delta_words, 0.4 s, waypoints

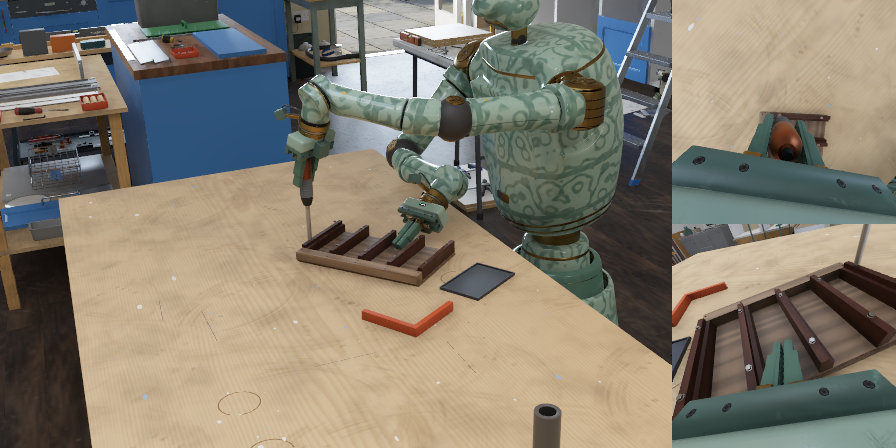R 102 815 1863, -63 46 -62, -70 1 71, 3. L -111 648 1879, -23 95 20, 66 1 76, 30. Base. Camera 1598, -2 38 93, 100 6 0

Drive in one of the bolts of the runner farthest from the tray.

R left 1 down 4 tipright 1 open 4 L left 1 down 6 tipaway 0 close 10 B500500500
